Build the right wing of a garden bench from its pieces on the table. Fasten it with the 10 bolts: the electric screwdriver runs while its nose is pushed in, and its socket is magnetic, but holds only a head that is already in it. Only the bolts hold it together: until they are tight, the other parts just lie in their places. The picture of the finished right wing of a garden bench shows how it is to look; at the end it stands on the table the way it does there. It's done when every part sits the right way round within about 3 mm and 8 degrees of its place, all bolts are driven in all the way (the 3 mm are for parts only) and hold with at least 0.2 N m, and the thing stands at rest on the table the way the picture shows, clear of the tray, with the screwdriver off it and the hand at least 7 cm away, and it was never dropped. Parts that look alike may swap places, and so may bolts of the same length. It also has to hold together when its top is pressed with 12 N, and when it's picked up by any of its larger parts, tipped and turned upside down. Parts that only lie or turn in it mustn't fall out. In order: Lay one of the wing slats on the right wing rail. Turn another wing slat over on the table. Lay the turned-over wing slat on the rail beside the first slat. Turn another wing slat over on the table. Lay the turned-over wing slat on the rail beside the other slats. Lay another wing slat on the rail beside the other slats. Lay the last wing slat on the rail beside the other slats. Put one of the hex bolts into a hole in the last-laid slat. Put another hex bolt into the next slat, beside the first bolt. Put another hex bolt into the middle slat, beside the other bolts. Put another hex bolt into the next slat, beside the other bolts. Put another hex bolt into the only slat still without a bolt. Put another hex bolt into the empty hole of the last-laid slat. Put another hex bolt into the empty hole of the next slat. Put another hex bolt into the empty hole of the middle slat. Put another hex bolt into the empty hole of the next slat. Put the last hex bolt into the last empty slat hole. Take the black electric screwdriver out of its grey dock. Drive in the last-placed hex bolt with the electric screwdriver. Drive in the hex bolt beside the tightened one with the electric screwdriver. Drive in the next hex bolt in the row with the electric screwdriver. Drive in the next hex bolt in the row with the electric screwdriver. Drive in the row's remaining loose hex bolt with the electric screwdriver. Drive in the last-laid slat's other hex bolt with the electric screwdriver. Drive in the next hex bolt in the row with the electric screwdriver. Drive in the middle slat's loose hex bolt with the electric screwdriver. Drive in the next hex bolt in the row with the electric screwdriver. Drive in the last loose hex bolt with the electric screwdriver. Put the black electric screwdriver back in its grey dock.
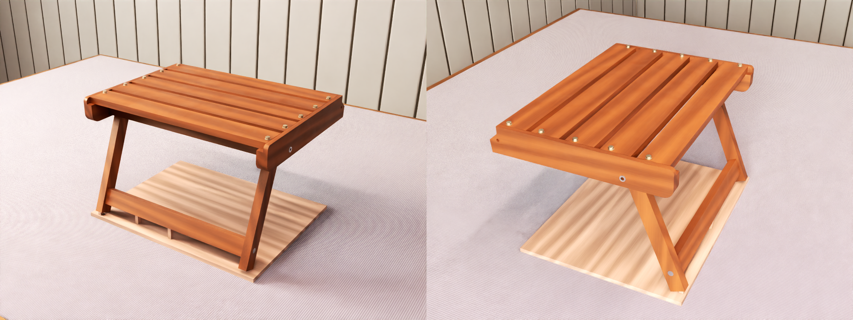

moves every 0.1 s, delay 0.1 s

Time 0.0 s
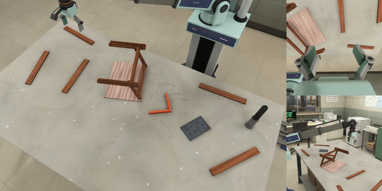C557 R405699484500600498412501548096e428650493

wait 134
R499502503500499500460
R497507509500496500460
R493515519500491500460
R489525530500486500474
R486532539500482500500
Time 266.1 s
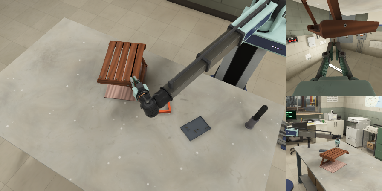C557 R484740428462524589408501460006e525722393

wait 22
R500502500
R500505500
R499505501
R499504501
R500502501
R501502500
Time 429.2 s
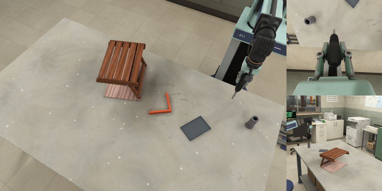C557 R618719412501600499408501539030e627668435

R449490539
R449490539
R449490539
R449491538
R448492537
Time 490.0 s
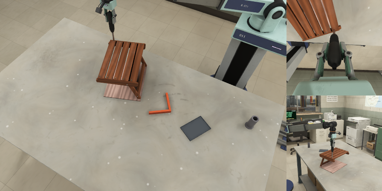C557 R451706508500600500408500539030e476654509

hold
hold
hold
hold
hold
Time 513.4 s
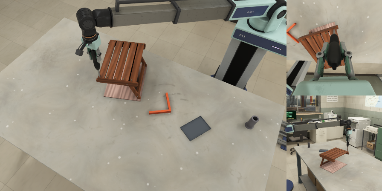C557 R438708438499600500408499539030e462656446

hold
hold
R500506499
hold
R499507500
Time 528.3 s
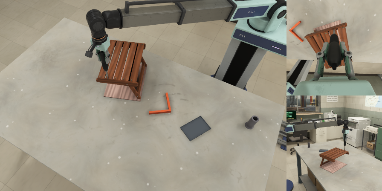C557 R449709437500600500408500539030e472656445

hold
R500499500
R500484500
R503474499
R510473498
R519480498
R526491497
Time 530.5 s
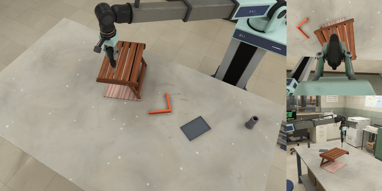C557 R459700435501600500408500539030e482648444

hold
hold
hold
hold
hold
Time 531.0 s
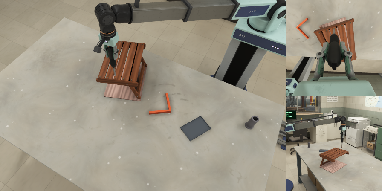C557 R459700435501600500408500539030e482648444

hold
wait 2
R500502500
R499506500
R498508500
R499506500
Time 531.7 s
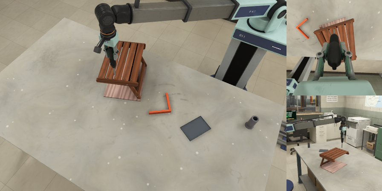C557 R459701435500600500408500539030e482649444

R500503501
hold
R500502500
R500502500
R500503500
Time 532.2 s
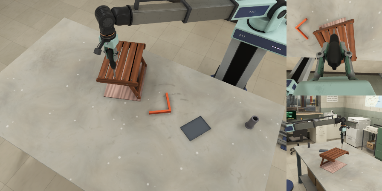C557 R459703435500600500408500539030e482651444

R500502500
R500502500
R500502500
R501503500
hold
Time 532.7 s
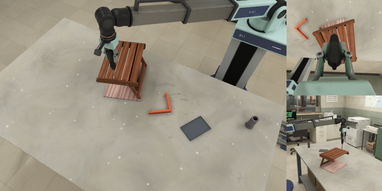C557 R459705435501600500408500539030e482653444

R500502500
R500502500
R500503500
R500503500
R500504500
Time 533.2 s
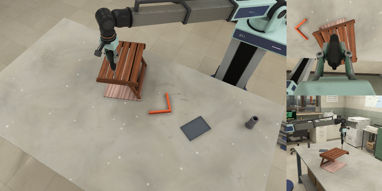C557 R459706435500600500408500539030e482654444

hold
hold
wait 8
R501504500
hold
R501505499
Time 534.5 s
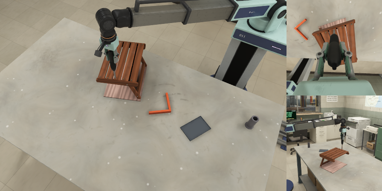C557 R459706435500600500408500539030e482654444

hold
hold
hold
R500504500500500500500
hold
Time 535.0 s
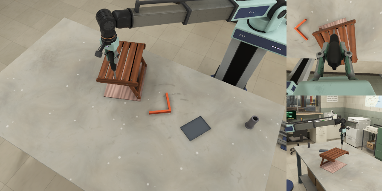C557 R459707435500600500408500539030e482655444

R500505500
hold
hold
hold
R499505500
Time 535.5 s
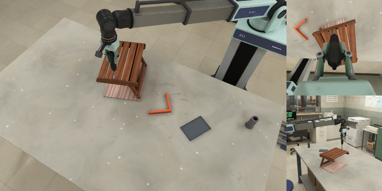C557 R460707435500600501408500539030e483655444

hold
hold
hold
R500505500
hold
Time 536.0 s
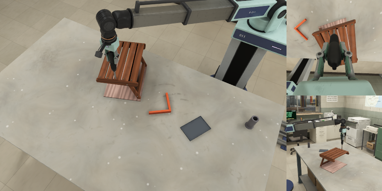C557 R460707435500600500408500539030e482655444

hold
hold
hold
hold
hold
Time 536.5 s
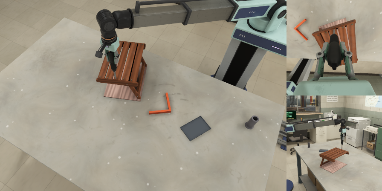C557 R460707435500600501408500539030e483655444

hold
hold
hold
hold
R499505500
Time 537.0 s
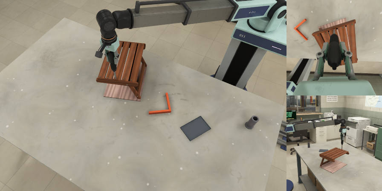C557 R460708435500600500408500539030e483655444

hold
hold
hold
R500505500
hold
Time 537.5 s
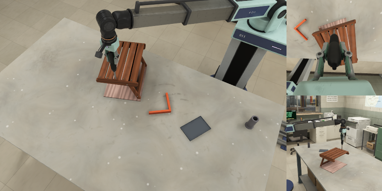C557 R460708435500600500408500539030e482656444

hold
hold
R499505500
hold
hold
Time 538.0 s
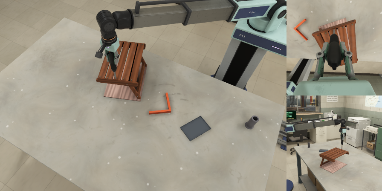C557 R460708435500600501408500539030e483656443

R500505500
hold
hold
R499505500
hold
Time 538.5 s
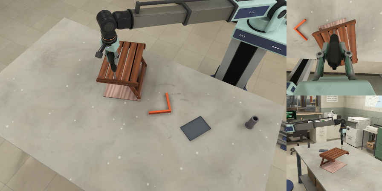C557 R460708435500600500408500539030e483656444

hold
hold
R500505500
hold
hold
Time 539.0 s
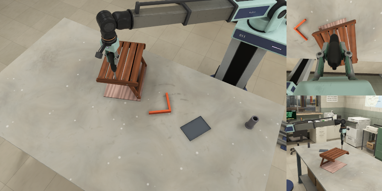C557 R460708435500600501408500539030e482656444

hold
R499505500
hold
hold
hold
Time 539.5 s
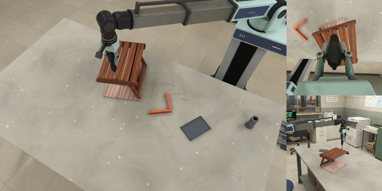C557 R460709435500600500408500539030e483656444

hold
hold
R500505500
hold
hold
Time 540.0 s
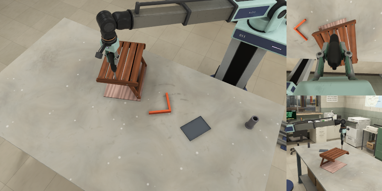C557 R460709435500600500408500539030e482656444

hold
hold
hold
R499505500
hold
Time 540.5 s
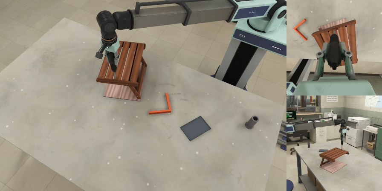C557 R460709435500600500408500539030e483656444

hold
hold
hold
hold
hold
hold
R499506500
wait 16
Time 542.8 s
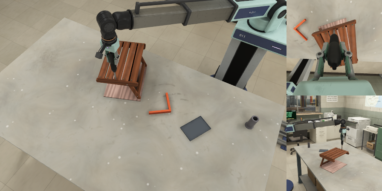C557 R460709435500600500408500539030e482657444

hold
hold
hold
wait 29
R500500500
R500486500
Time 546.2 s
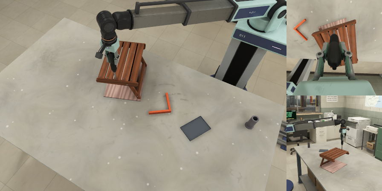C557 R460709435500600500408500539030e482657444

R502476500
R509474499
R518480498
R525489496
R526496496
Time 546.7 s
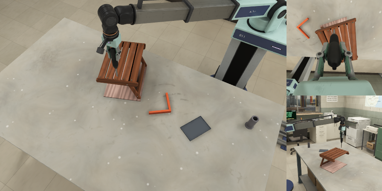C557 R463701434500600501408500539030e485649443

R522499497
R514500498
hold
hold
hold
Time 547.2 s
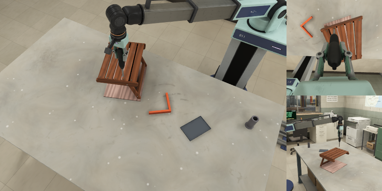C557 R471700433500600501408500539030e493649443

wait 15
R501501500
R500505500
R500507500
R500506500
R500503500
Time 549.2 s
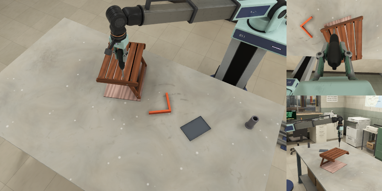C557 R470702433500600501408500539030e493650442

R500501500
R500501500
R500502501
R501502501
R500502500
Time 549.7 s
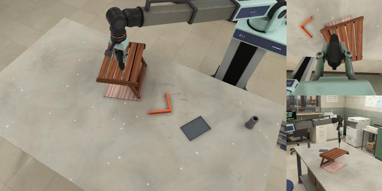C557 R470704433500600501408500539030e493652443

R500502500
R500502500
R500502500
R501502500
R500502500
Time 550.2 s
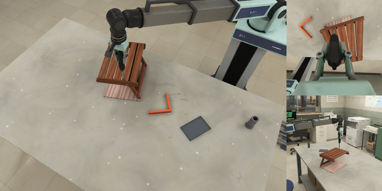C557 R470705433500600501408500539030e493653443

R500502500
R500502500
R500502500
R500503500
R500503500
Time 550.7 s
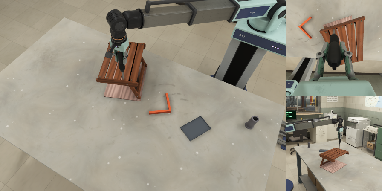C557 R470706433500600501408500539030e493654443

hold
R500503500
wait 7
R500503500
R500504500
R500505500
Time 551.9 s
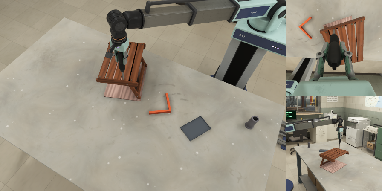C557 R471706433500600500408500539030e493655443

hold
hold
R500504500500500500500
R500505500
hold
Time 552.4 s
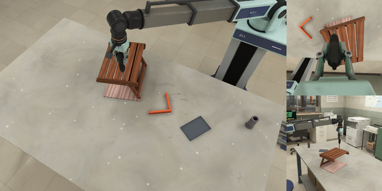C557 R471707433500600500408500539030e493655443

R500505500
hold
hold
hold
R500505500
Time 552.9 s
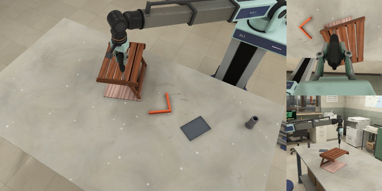C557 R471707433500600500408500539030e494655443

hold
hold
R500505499
hold
hold
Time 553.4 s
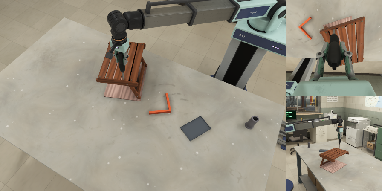C557 R471707433500600500408500539030e494655443

R500505500
hold
hold
R499505500
hold
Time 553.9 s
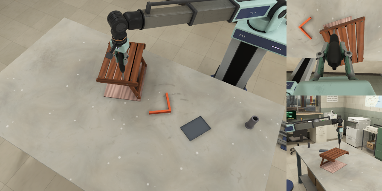C557 R471708433500600500408499539030e494656443

hold
R500505500
hold
hold
hold
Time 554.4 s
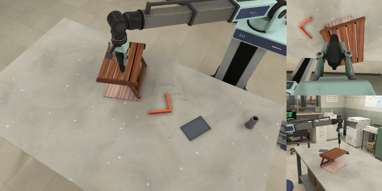C557 R471708433500600500408500539030e494656443

R500505500
hold
hold
hold
R500506500
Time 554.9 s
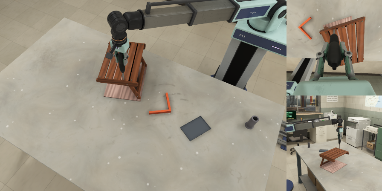C557 R471708433500600500408500539030e494656443

hold
R500505500
hold
hold
R500505499
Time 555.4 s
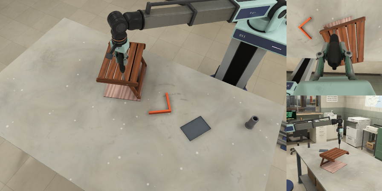C557 R471708433500600500408500539030e494656443

hold
R499506500
hold
R500505500
hold
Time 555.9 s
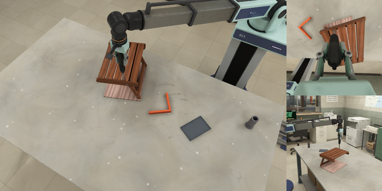C557 R471708433500600500408500539030e494656443

R500505499
hold
hold
R500506500
hold
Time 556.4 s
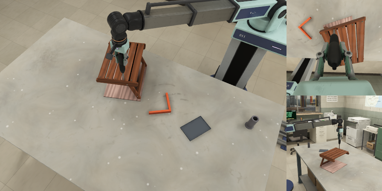C557 R471708433500600501408500539030e494656442

R500505500
hold
hold
R500505500
hold
